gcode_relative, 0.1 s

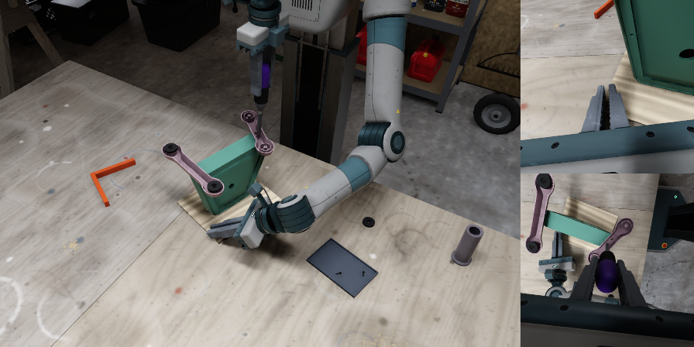R 463 122 348, -1 -3 -100, -100 7 1, 33. L 671 112 22, 16 -79 -59, -98 -19 -2, 8. Base. Camera 1257 616 976, -61 -38 -70, -53 85 0

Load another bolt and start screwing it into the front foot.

T1 G91 G1 X0.0 Y0.0 Z0.0 A0.0 B0.0 C0.0 S23.0
T2 G91 G1 X0.0 Y0.0 Z0.0 A0.0 B0.0 C0.0 S9.0
M100 (base) 0.3 0.1 0.0
